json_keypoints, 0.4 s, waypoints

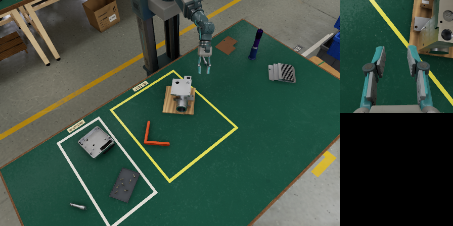R 611 -213 122, 48 -45 -75, -59 -80 10, 36. Base. Camera 1279 -927 1185, -45 31 -84, 62 78 -5
{"arm": {"points": [552.7, -159.2, 212.2, 627.0, -191.1, 119.3, 594.1, -235.5, 124.8]}, "base": [0.0, 0.0, 0.000]}

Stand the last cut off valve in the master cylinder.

{"arm": {"points": [543.1, -109.6, 198.9, 574.6, -99.8, 80.3, 550.0, -149.5, 82.6]}}
